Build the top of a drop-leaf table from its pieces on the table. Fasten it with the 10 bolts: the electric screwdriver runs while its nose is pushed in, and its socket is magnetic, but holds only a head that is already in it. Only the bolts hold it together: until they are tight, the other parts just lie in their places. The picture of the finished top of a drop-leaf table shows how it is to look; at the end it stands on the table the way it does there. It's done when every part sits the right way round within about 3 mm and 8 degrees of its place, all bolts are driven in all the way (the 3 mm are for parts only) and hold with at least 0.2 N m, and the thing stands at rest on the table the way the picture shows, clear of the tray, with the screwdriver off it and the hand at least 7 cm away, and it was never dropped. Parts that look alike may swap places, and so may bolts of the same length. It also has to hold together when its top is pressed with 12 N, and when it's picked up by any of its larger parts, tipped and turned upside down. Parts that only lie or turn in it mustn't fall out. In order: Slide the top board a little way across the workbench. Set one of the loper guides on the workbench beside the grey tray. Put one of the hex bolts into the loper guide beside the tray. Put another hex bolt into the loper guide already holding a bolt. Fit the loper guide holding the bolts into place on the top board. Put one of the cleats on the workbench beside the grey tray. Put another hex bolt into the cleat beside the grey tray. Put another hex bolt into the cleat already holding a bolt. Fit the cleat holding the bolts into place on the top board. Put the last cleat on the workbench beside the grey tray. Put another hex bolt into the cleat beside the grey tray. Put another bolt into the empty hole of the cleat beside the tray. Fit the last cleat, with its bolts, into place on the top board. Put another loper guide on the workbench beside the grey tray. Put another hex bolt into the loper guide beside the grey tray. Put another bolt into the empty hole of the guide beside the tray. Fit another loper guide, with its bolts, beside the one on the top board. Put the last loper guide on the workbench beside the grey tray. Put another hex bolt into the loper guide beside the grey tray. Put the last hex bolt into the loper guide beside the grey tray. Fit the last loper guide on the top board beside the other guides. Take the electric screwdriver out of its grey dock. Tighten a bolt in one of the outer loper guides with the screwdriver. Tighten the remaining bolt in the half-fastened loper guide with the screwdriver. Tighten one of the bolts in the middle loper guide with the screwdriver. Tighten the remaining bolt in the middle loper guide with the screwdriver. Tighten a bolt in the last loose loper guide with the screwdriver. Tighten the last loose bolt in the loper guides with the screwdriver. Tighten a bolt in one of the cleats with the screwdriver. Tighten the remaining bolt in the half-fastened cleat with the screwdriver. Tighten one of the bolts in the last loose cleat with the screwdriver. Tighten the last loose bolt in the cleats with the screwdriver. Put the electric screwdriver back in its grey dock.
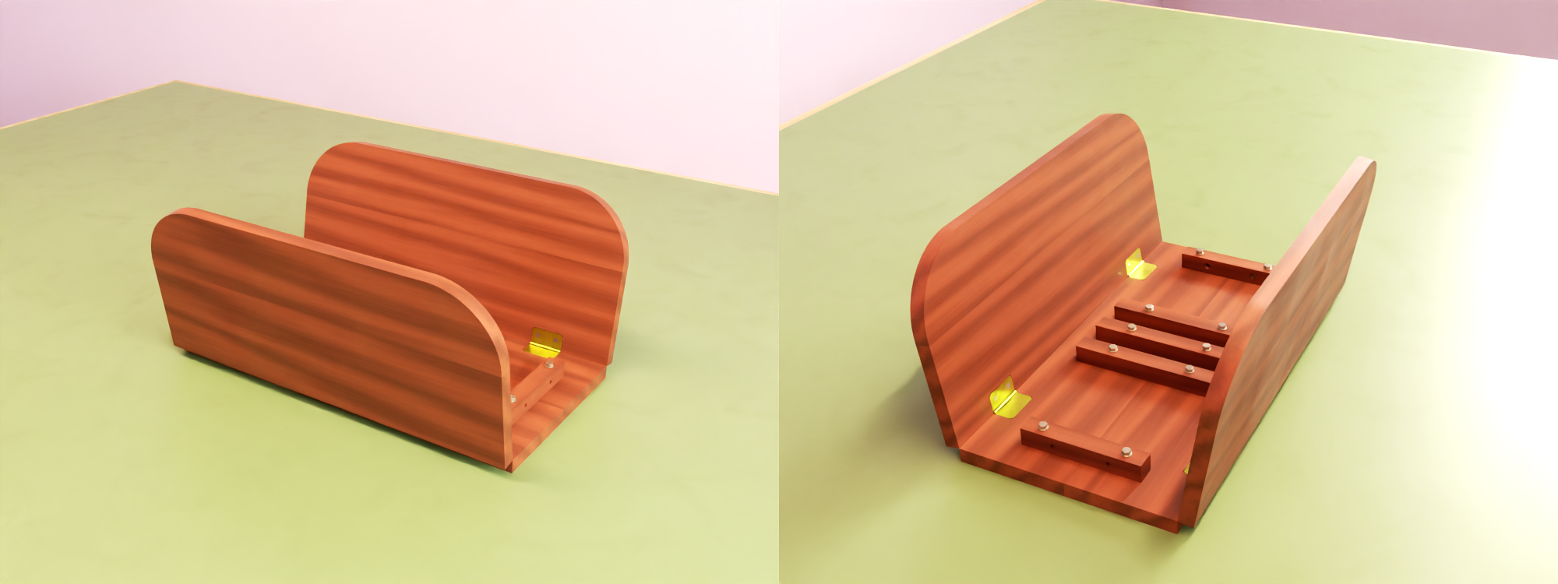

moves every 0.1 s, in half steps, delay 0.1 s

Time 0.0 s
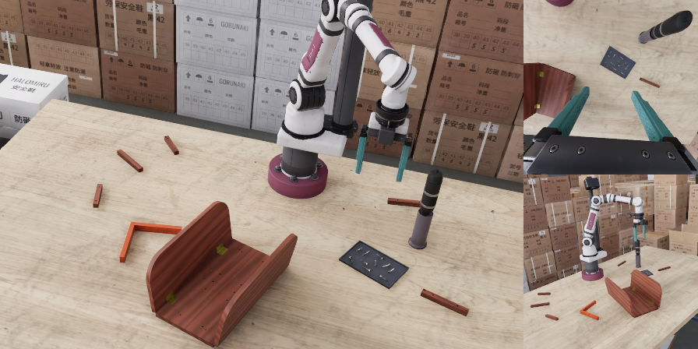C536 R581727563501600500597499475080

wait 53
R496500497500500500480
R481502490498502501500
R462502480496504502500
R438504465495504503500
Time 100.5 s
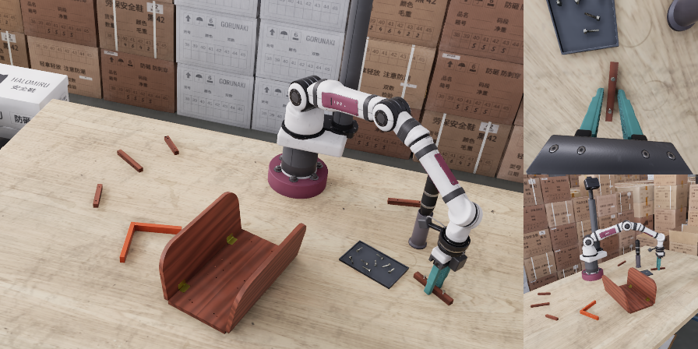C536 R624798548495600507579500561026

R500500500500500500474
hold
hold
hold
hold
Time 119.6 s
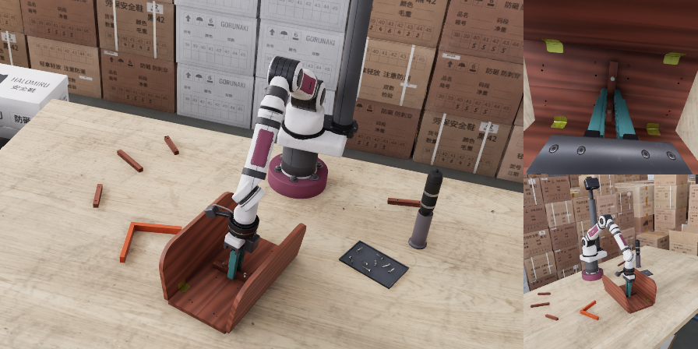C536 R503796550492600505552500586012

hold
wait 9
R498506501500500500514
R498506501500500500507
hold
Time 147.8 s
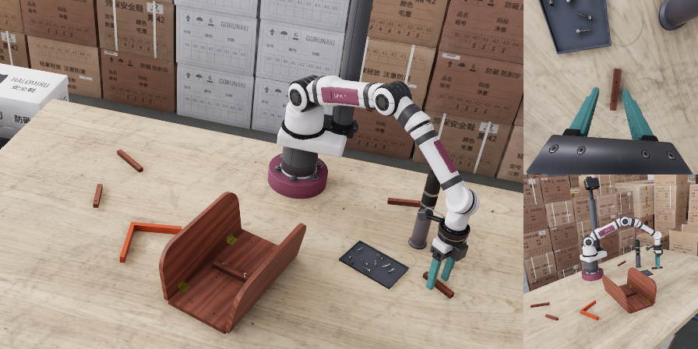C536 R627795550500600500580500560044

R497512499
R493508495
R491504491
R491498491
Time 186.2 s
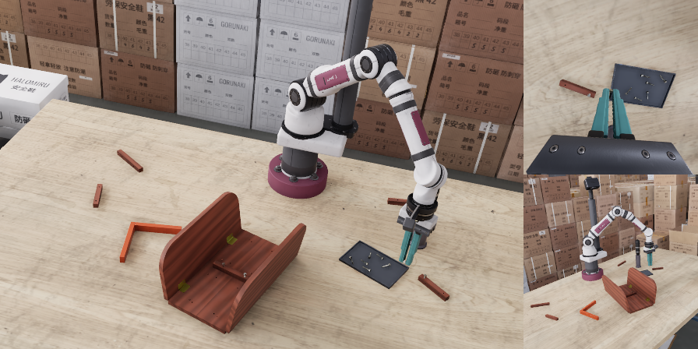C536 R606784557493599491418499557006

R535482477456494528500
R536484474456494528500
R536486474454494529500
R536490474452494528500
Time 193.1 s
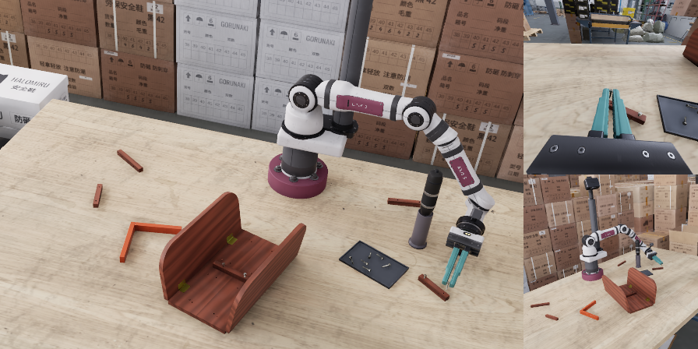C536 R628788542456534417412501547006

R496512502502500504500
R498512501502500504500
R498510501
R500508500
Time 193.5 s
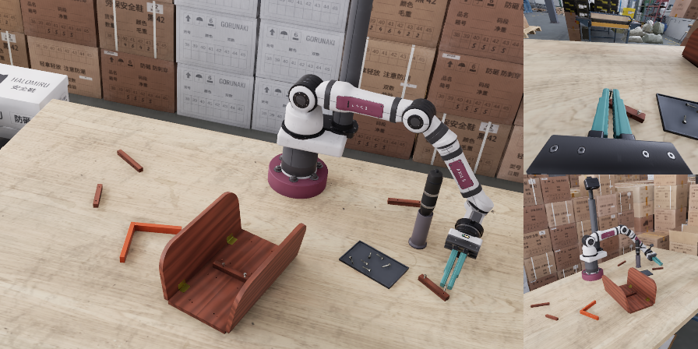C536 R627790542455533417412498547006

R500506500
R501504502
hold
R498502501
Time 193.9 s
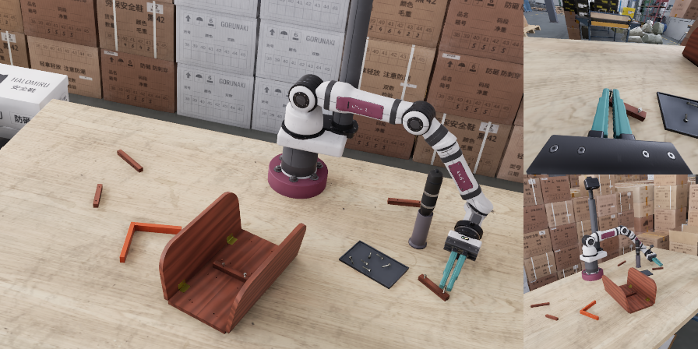C536 R627792543455533417412498547006

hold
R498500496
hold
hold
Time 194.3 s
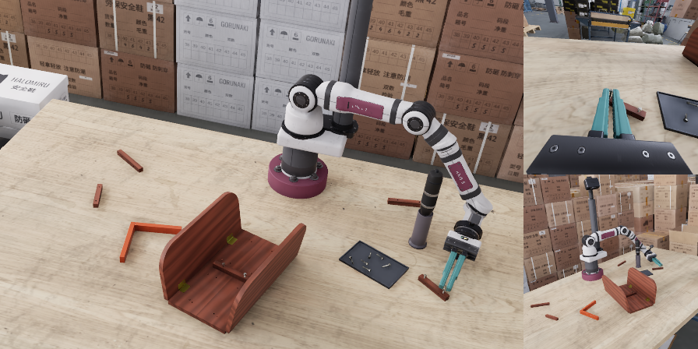C536 R627792542455533417412498547006

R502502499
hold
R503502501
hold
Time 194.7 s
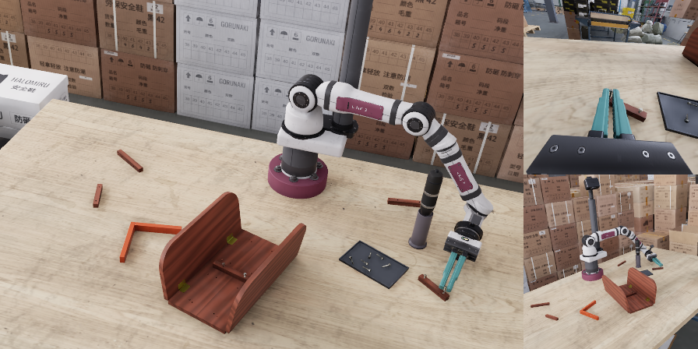C536 R627792542455533417412498547006

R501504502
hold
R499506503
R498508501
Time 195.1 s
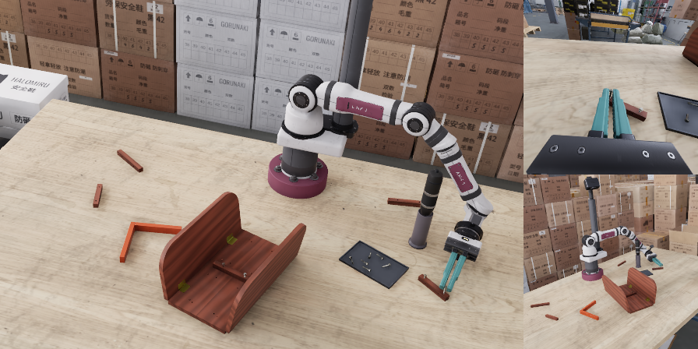C536 R627792542455533417412498547006

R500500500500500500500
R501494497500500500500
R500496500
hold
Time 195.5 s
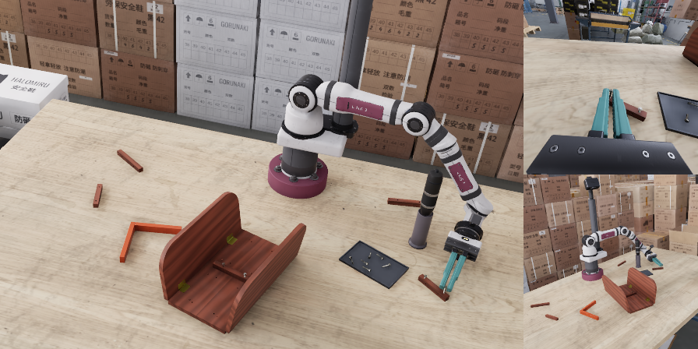C536 R627792542455533417412498547006

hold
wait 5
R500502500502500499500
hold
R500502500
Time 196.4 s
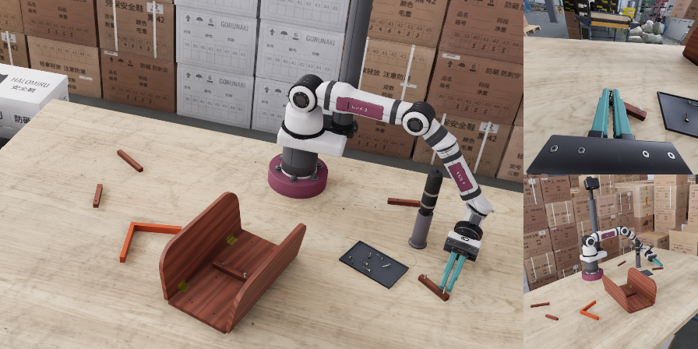C536 R627792542455534417412498547006

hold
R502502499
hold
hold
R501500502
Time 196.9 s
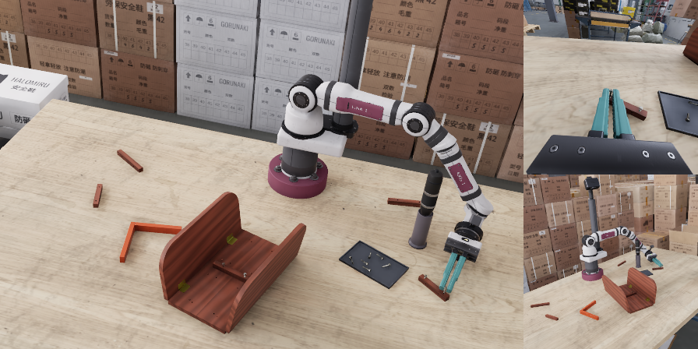C536 R627793542455534417412498547006

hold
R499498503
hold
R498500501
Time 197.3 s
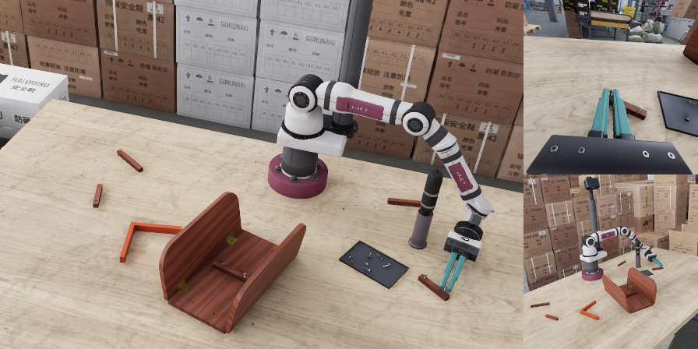C536 R627792543455534417412498547006

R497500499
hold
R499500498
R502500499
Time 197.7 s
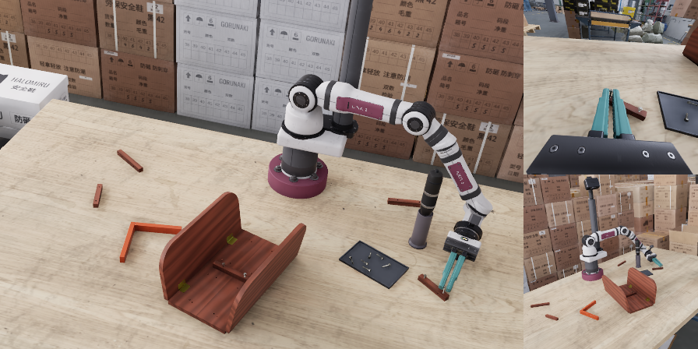C536 R627792543455534417412498547006

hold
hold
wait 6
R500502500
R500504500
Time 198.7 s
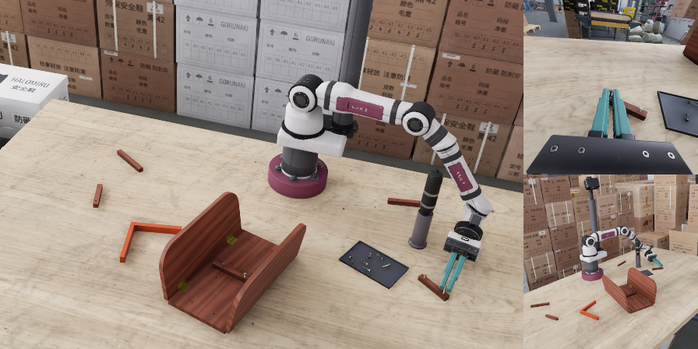C536 R627792542455534417412498547006

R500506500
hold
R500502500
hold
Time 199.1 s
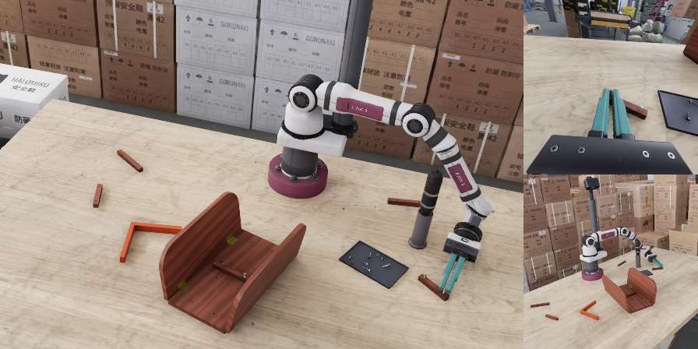C536 R627793542455534417412498547006

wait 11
R500500500500500500514
R500500500500500500507
hold
hold
hold
hold
hold
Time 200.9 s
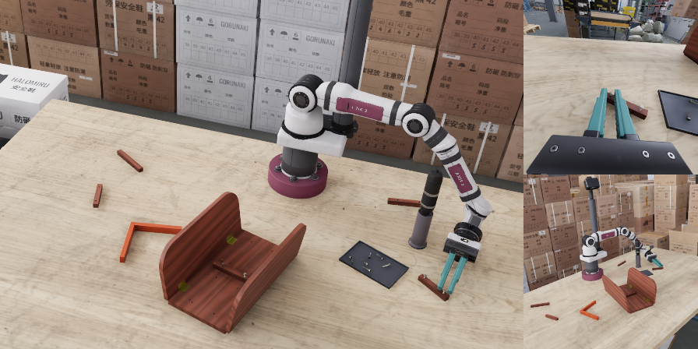C536 R627793542455534417412498547013

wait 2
R500496500
R500488500
R500476500
R498468501502506495500
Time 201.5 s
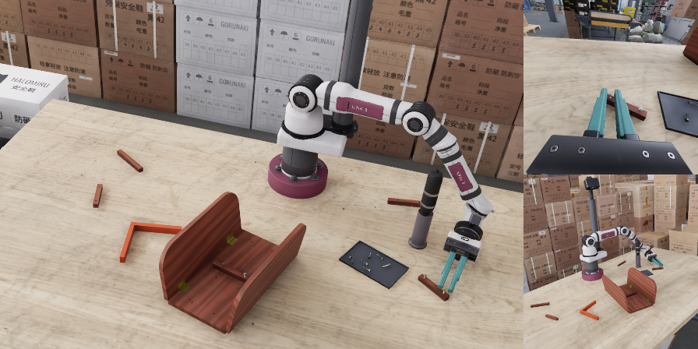C536 R627792542455534417412498547013

R497462504505520484500
R496464505507534471500
R496474505508544464500
R495486507506548460513
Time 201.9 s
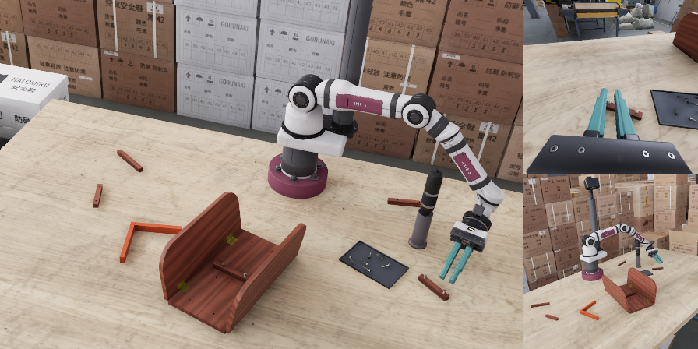C536 R627785543449542424418506558013

R493496508506550460500
R495500507506550460500
R495504507506550460500
R495506507503550460500
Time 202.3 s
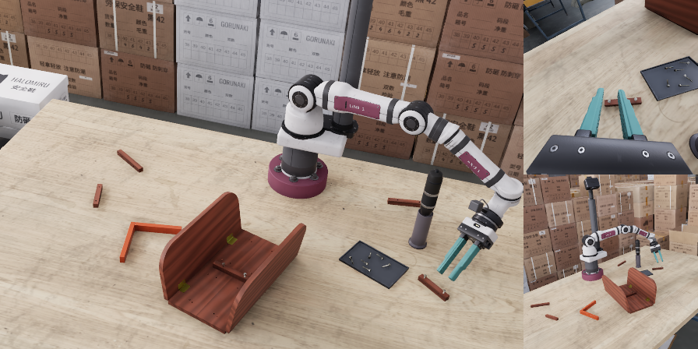C536 R626784545441563450452523585026

R495506507503552460500
R495508507502552462500
R493510508502552462500
R493510508502552462500
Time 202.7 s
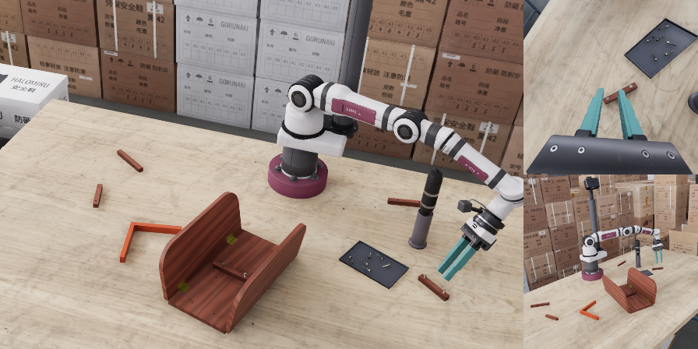C536 R626785547447580472494529596026

R494508506505552463500
R495510507503552464500
R495512507503554464500
R493512508503552464500
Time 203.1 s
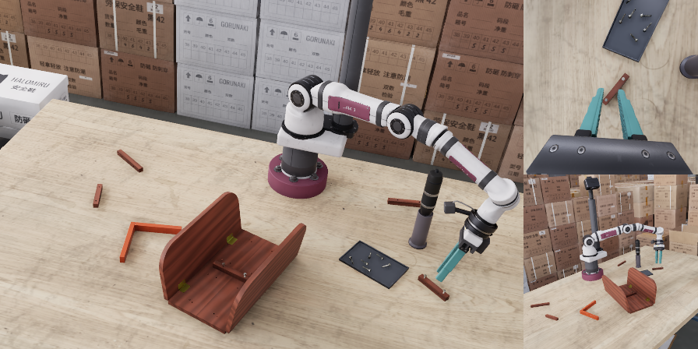C536 R625787548463593492537523590026

R493510508506552465500
R495510507505548468500
R497510506504542473500
R498508505502532478500
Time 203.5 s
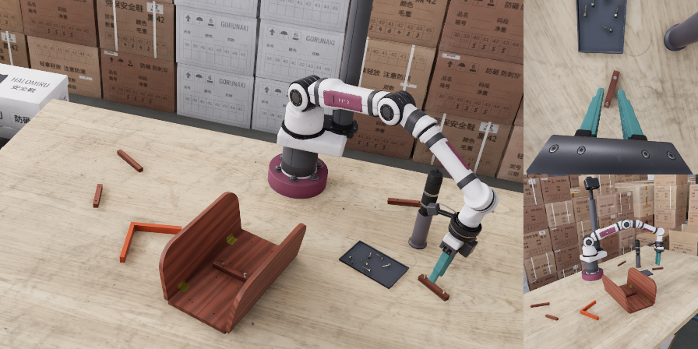C536 R624790549485599504570507571026

R499504503503522485500
R498502501502512492500
hold
hold
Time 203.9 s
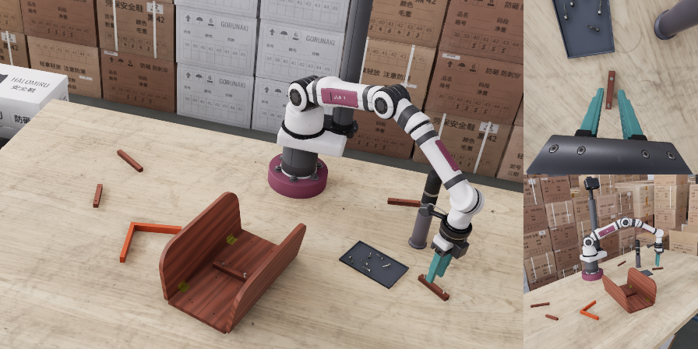C536 R624790550495600507579500561026

hold
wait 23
R502504499
R503514496
R503524494
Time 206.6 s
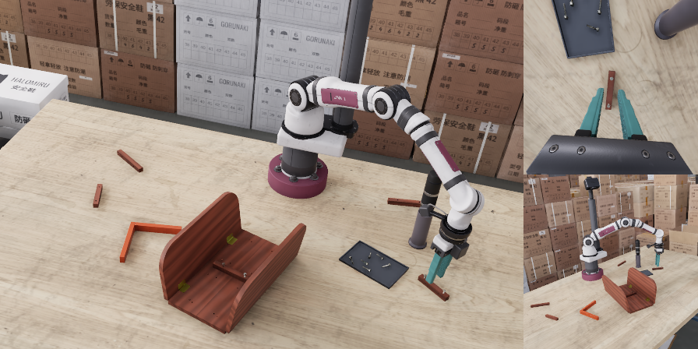C536 R624791550495600507579500561026

R503530494
R503528496
R502522499
R500514500
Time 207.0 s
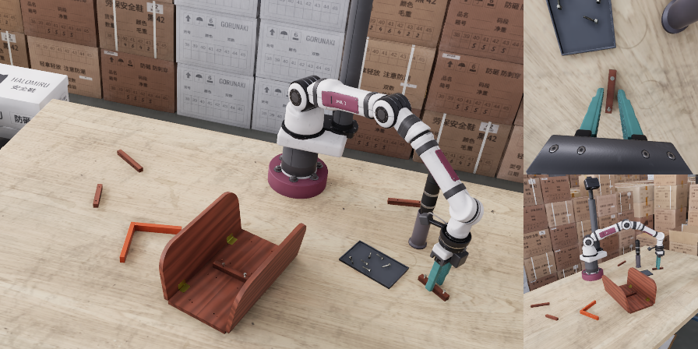C536 R625797549495600507579500561026

hold
R499502498
hold
R500500500502500499474
hold
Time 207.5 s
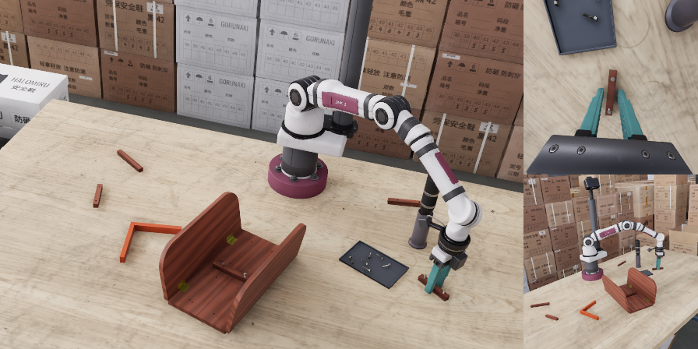C536 R625798549495600507579500561026

hold
hold
hold
hold
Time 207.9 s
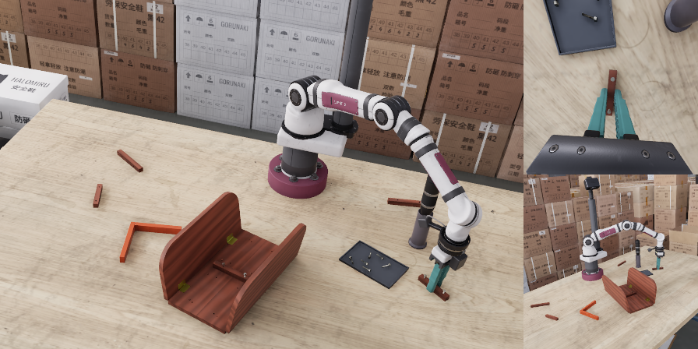C536 R625798549495600508579499561012

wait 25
R500498500
R500494500
R497484499
R495474498
R479464495
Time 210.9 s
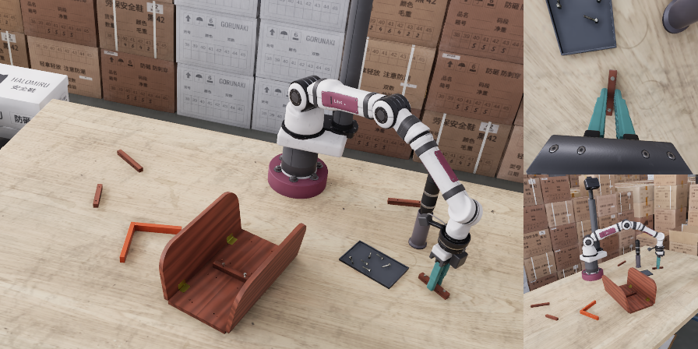C536 R624796548496600508579499561012

R453456493500498500500
R430446488500494500500
R413442486501492502500
R403442484502492504500
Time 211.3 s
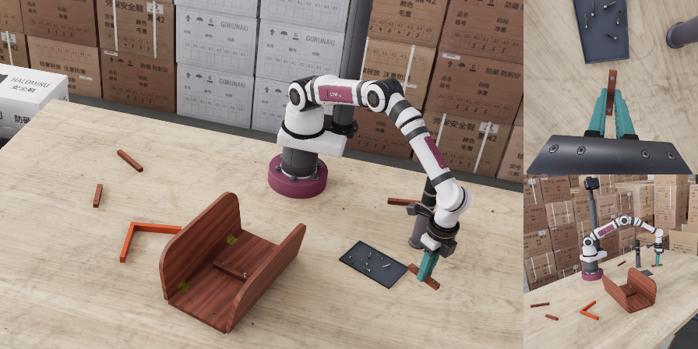C536 R614786546496600507578498563012

R398442484501492502500
R398446484501492502500
R397448482502492504500
R395450482502492504500
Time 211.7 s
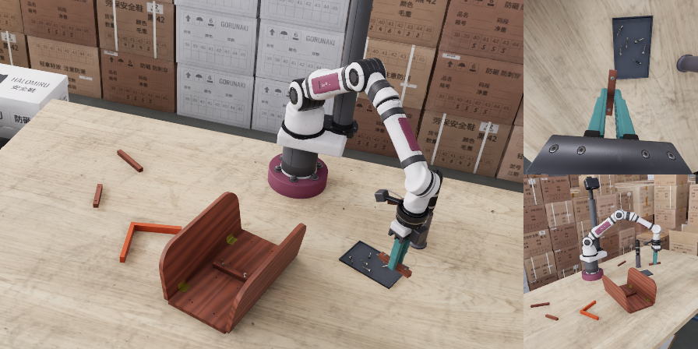C536 R594774543496600507574498567012

R395450482501492502500
R395452482501492502500
R392456481501492502500
R390458482501492502500
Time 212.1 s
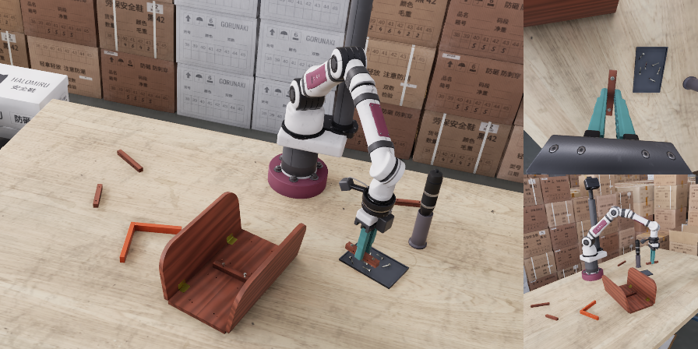C536 R572764539496600507570498571012

R389462480501492502500
R391466479500492504500
R388468478499492503500
R387472479501490502500
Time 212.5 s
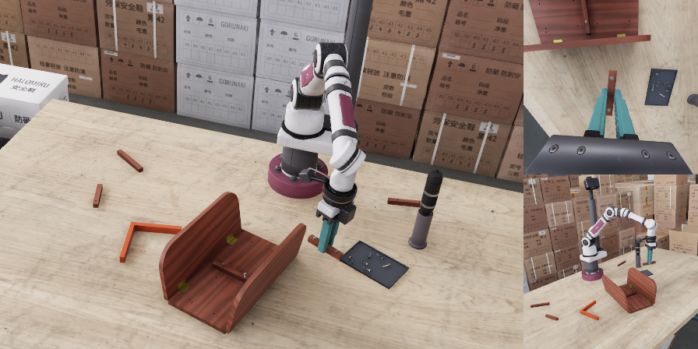C536 R550757535495600507566498575012

R388478481501490502500
R389484480499492503500
R387490479499492503500
R387500479501490502500
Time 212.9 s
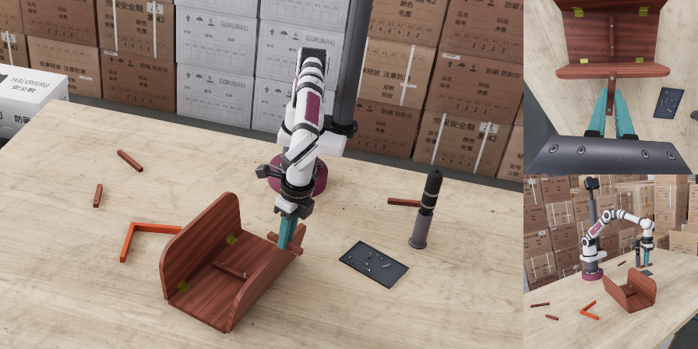C536 R527752530495600507561498579012

R385512480501490502500
R389528480499492503500
R395544482498492501500
R406562482498492501500
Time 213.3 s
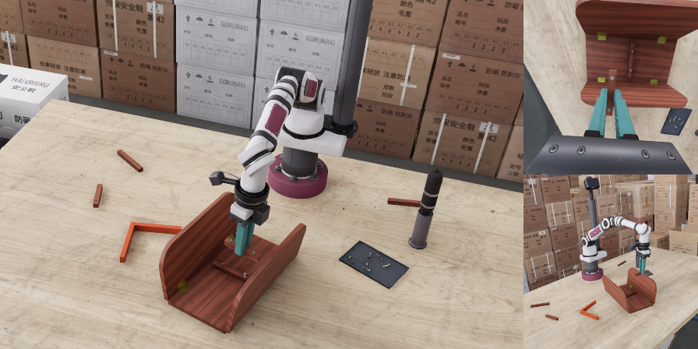C536 R504756526494600507556497583012

R422580485498494501500
R441598487499496503500
R457608487
R474604489498498501500
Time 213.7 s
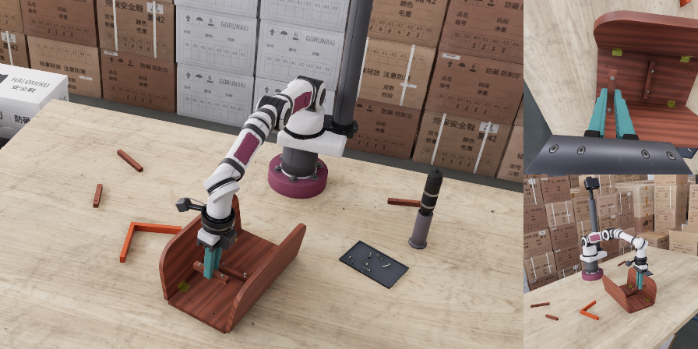C536 R490773524494600507552497585012

R487588493
R496564497
R499544498
R501528497498500501500
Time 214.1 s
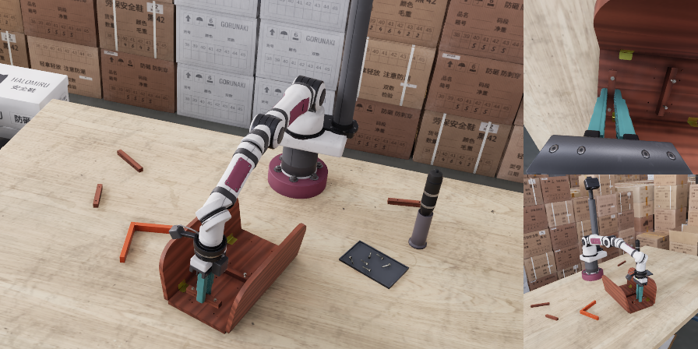C536 R487789523494600506552498586012

R501516497
R500506500
hold
R500500500
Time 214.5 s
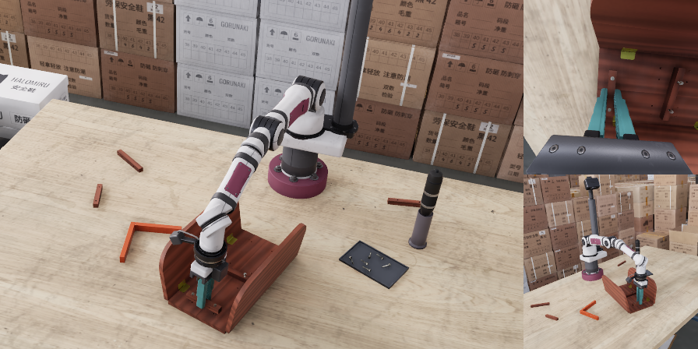C536 R487792523493600506552498586012

hold
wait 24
R498504501
R498506501
R498506501
